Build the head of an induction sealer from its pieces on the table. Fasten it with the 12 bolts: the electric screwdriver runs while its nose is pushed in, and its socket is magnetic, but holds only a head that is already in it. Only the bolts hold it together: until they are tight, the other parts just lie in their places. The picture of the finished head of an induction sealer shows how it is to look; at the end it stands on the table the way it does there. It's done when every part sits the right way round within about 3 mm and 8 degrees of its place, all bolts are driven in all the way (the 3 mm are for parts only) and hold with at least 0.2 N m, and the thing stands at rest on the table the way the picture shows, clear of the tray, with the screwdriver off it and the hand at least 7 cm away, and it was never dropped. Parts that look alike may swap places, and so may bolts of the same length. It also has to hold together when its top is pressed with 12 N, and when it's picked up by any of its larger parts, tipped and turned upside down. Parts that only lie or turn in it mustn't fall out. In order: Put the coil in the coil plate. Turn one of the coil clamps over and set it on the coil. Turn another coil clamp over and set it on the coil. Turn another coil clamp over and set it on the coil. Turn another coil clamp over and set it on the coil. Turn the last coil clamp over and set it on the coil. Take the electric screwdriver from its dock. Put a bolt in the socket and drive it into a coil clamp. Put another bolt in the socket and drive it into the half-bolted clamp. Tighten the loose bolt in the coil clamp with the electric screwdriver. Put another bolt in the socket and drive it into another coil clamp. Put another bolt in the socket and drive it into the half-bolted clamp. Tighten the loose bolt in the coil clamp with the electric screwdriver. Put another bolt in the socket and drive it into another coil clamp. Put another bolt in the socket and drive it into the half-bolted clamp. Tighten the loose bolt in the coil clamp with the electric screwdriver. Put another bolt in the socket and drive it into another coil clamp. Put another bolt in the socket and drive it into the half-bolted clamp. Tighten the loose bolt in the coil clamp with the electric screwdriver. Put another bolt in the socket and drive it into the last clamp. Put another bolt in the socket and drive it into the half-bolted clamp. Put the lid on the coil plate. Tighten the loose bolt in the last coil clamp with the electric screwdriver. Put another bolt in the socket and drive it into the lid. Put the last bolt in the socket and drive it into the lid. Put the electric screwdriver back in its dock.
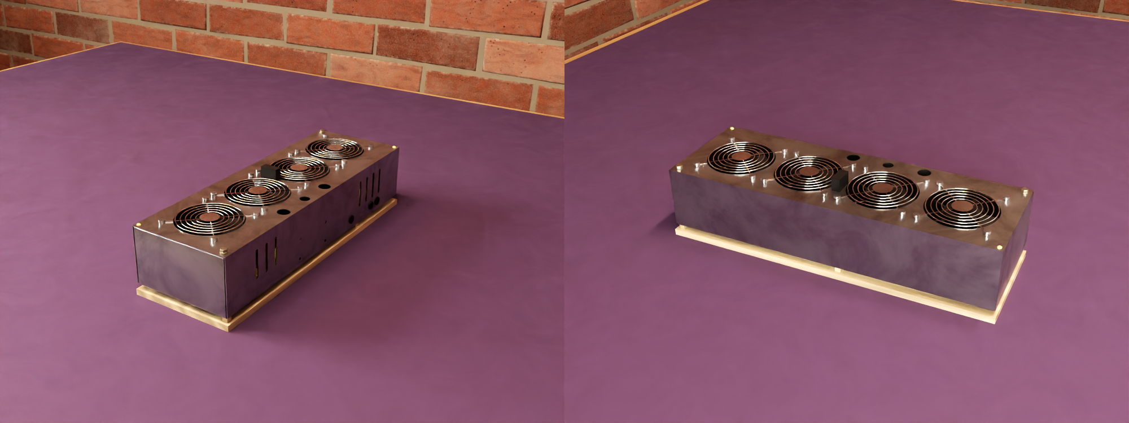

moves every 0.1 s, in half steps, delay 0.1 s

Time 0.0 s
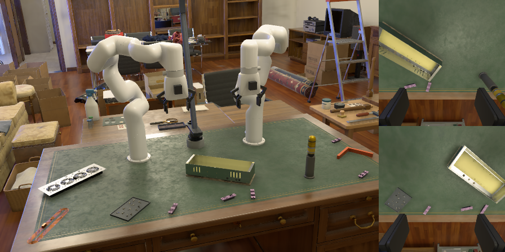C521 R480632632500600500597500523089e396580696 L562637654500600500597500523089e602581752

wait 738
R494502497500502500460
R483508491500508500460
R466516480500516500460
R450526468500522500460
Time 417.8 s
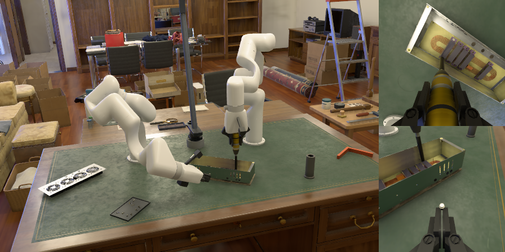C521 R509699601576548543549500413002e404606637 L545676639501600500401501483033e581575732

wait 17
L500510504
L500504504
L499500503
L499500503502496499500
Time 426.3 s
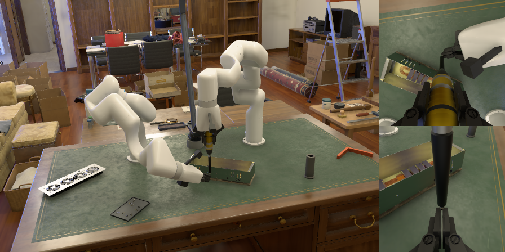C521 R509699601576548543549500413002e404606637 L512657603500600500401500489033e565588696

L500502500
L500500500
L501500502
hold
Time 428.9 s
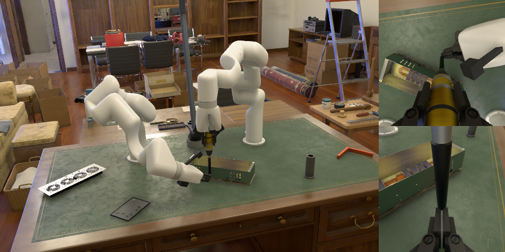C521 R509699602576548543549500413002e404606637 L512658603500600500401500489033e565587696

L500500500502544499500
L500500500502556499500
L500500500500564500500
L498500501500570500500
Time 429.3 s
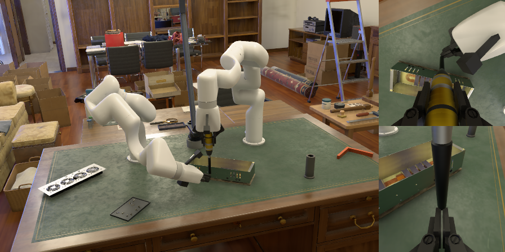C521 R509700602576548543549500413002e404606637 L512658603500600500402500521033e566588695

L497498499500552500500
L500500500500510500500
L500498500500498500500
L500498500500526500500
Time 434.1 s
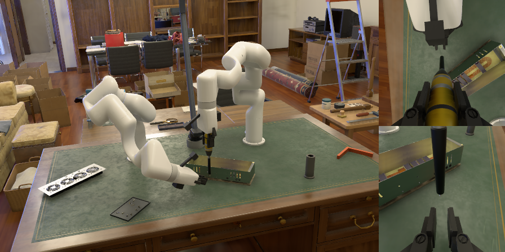C521 R504700599576548543550500413016e402607637 L512658603500600500459500591033e568588694

hold
hold
hold
hold
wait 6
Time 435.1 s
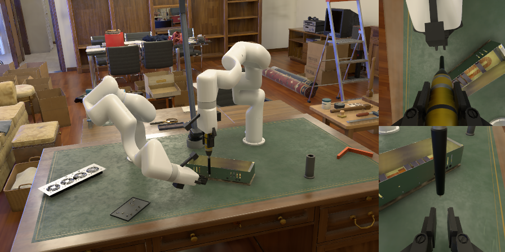C521 R504700599576548544550500413016e402607637 L512658603500600500459500591033e568588694

hold
hold
hold
hold
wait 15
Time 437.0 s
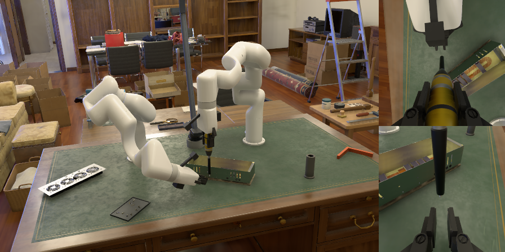C521 R504700599576548544550500413016e402607637 L512658603500600500459500591033e568588694

hold
hold
hold
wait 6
R493502495 L500492500
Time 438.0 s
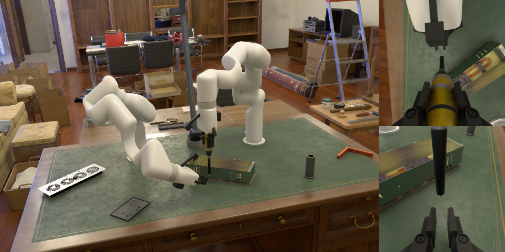C521 R504700599576548544550500413016e402607637 L512658603500600500459500591033e568588694

R480502488 L500480500
R465504478 L500474509
R458502475 L500478525
R459500477499500503500 L501488550
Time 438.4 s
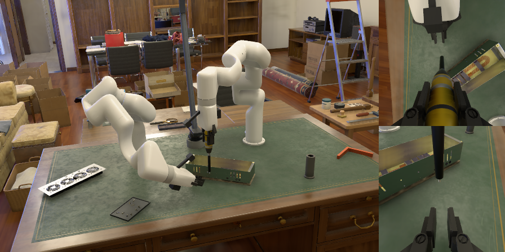C521 R499700595576548543550500413016e400608637 L512655605500600500459500591033e568587696

R463496484498500508500 L503494574
R458494487495502516495 L504498592
R438496487492504530500 L505502603
R410502479490508543500 L505504603
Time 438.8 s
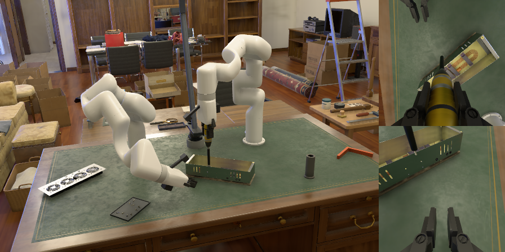C521 R488700592571558540548503412015e401602642 L513655623500600500459500591033e572579711

R399502479486508552505 L506506604
R388506476484510557500 L504516601
R385502475481512556500 L506530596
R387502474480514555500 L504542576
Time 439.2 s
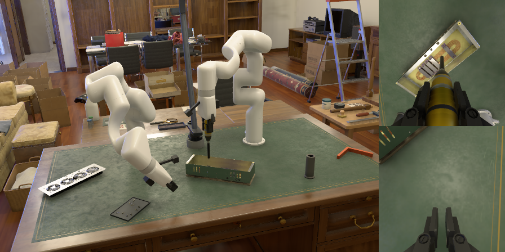C521 R467700587547584528539509408010e408590653 L513658643500600500459500591033e576576727

R384504469479514556500 L502550556
R387504470479514556500 L502548531
R387504474478514554500 L500536512
R394500475477514549500 L497520504
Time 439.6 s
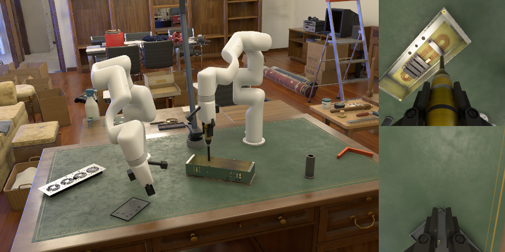C521 R443701581514598511525507404010e415584661 L514668651500600500459500591033e577576731

R410504479479512544500 L498508501
R436508488484508532500 L500500500
R463514496490504519500
R479514500494502510500
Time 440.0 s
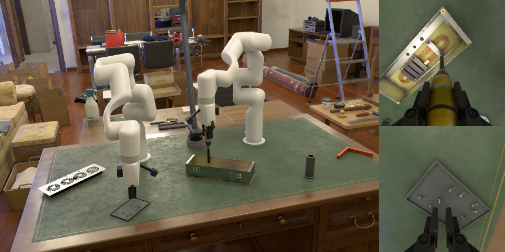C521 R429702578492600499518501402010e417582664 L513669652500600500459500591033e577576731

R494508501
hold
hold
hold
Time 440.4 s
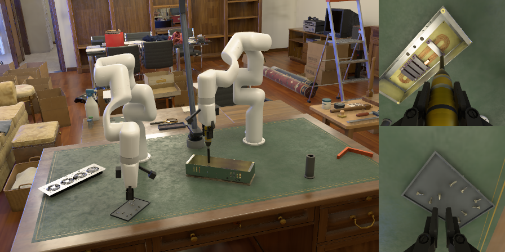C521 R428703578490600498518500402010e417582664 L513669651500600500459500591033e577576731

hold
hold
hold
hold
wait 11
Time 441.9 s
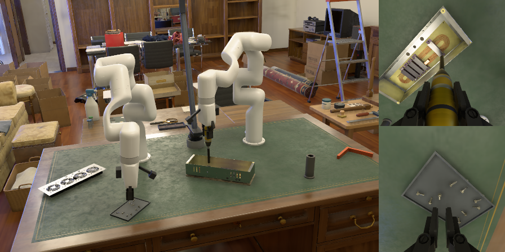C521 R428703578490600498518500402010e417582663 L513669651500600500459500591033e577576731

hold
hold
hold
hold
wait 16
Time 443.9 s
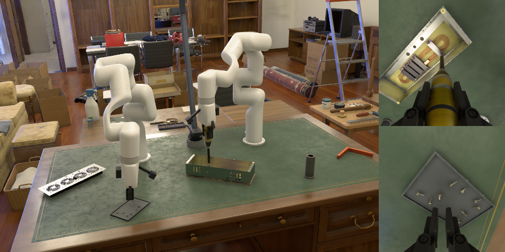C521 R428703578490600498518500402010e417582663 L513669651500600500459500591033e577576731

hold
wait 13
R500504500499502507500 L500502500
R499510503498502517500 L501506502
R503516505495502528500 L500510504
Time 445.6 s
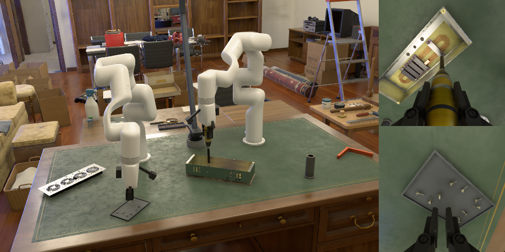C521 R428704578485599498517500401010e418583663 L514670651500600500459500591033e577576731

R501520506495504535500 L500510504
R504522507495504535500 L499510503
R502522503494502531500 L500510500
R501520502495500519500
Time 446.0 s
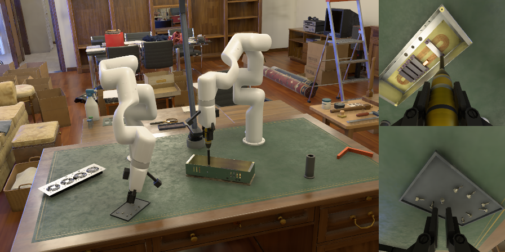C521 R428708579464593495515500401010e422585659 L513672652500600500459500591033e576576731

R500518500498500508500 L502500499
R498512501
R502508499 L503498501
R503506501
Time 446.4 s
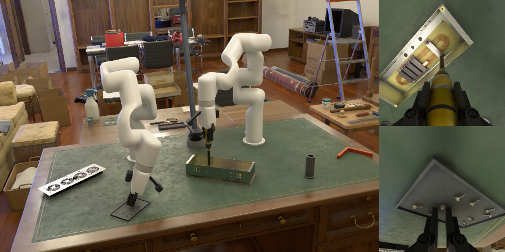C521 R428711579460592494515500401010e423586656 L514672652500600500459500591033e576576731

L498500501
L498500501
R499504503500500500497
R499504503500500500496 L501502502
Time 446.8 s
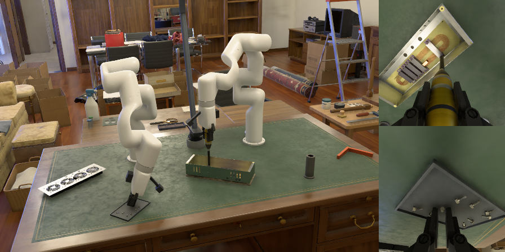C521 R428711579460592494515500401010e423586656 L514673652500600500459500591033e576576731

L502504499
L502504499
L501502497
R499502498502500495500
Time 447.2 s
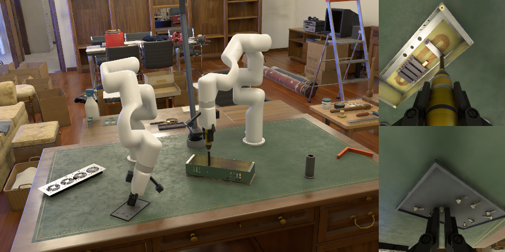C521 R428711580460592494515500401006e423586656 L514674652500600500459500591033e576576730

R500502496503500485500 L499500498
R498502492505500472500 L498500501
R497504490506500462500 L499500503
R497506490504500463500
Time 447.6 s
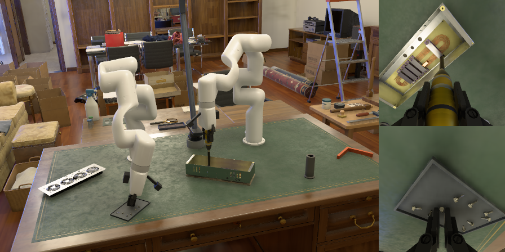C521 R428712578476597497515501401006e419586657 L514674652500600500458500591033e576576730

R499506494502500471500 L503500501
R499506498502500483500
L501500497
R498504501501500497504 L499500498
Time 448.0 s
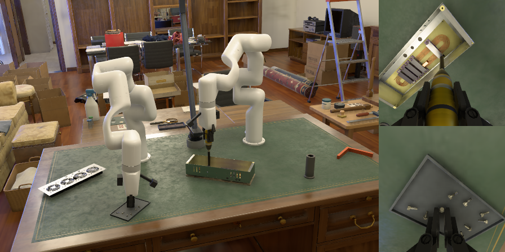C521 R428712577489599498515500401006e415586657 L514674652500600500459500591033e576576730

L498500501
hold
L502498503
R497502499
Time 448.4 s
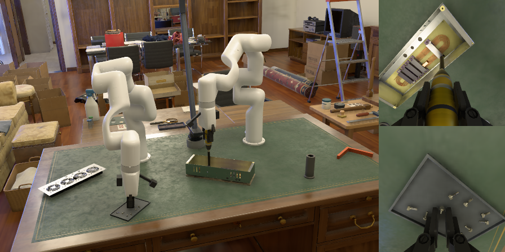C521 R428712577490599498515500401010e415586657 L514674652500600500459500591033e576576730

R491502500 L500500500
R488502500
hold
R497504499
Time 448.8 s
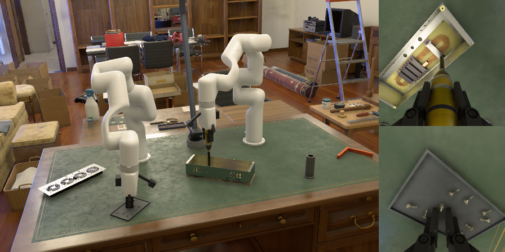C521 R426712577490599498515500401010e415586657 L514674652500600500459500591033e576576730

R498506501
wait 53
L500502500
R498504501 L500506500
L501508502
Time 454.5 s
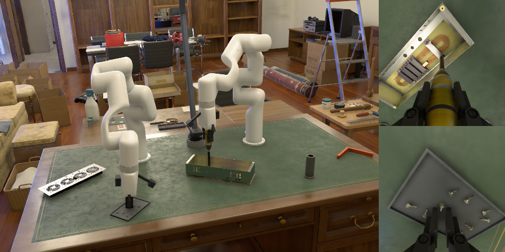C521 R426712577490600498515500401011e415586657 L514674652500600500459500591033e576576730

R501504502 L503510501
L504512503
hold
R501506502 L502512503
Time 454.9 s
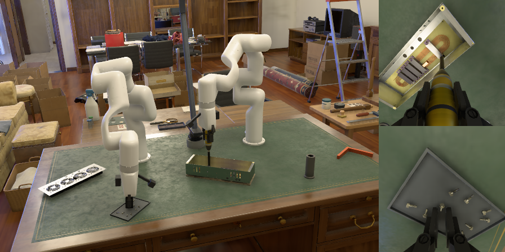C521 R426712577490599498515500401010e415586657 L514675652500600500459500591033e576576730

hold
hold
L504510503
hold
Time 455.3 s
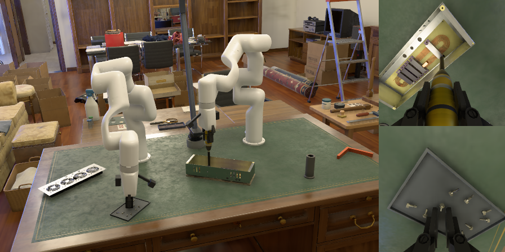C521 R426712577490599498515500401011e415586657 L514675652500600500459500591033e576576730

hold
hold
hold
hold
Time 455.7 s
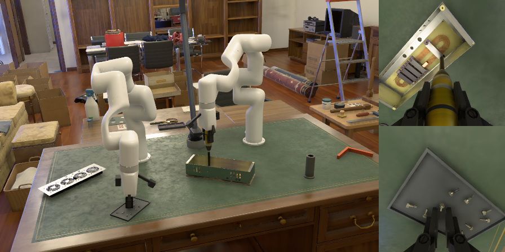C521 R426712577490599498515500401011e415586657 L514675652500600500459500591033e576576730

L501506502
L501502502
L501500502
L501500502
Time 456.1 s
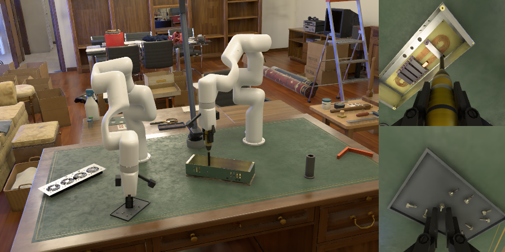C521 R426712577490599498515500401011e415586657 L514674652500600500459500591033e576576730

hold
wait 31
R501506502500500500495
R501506502500500500495 L499500498502496499500
R501506502500500500495 L498496497502490499500
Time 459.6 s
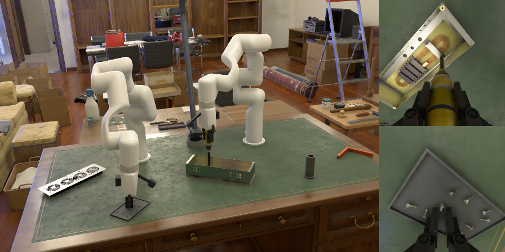C521 R426712577490600498515500401011e415586657 L514674652500600499458500591033e576576730

L498494497502490499500
L499492498
L499490498
hold
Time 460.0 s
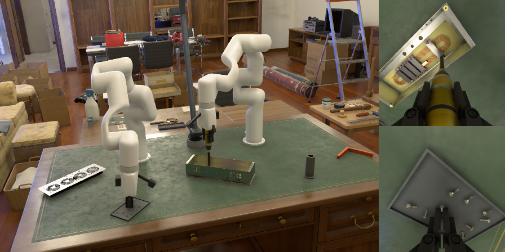C521 R426712577490600498515500401002e415586657 L514674652500600500454500589033e576576730

hold
hold
hold
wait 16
R503498501 L500492500
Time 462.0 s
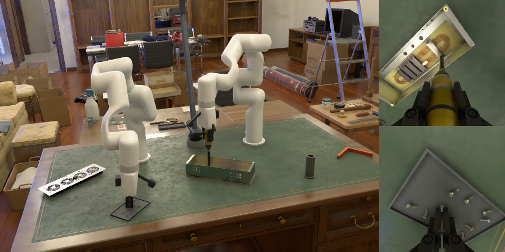C521 R426712577490600498515500401002e415586657 L514673652500600500454500589033e576576730

R505486502502500499500 L500478500
R519468505505498493500 L499454498
R543454510510494481500 L499430498
R568458519516490471500 L498418488
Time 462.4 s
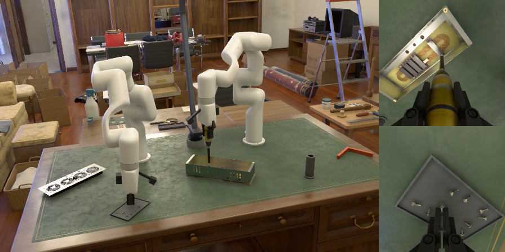C521 R430707578496600502516502401002e415584660 L514665652500600500454500589033e577576733

R594468528520488459500 L498420464
R606478530524488452500 L500434436500502500500
R612490531523486448500e465520471 L501458408
R611496529523486448500 L498480395500504500500
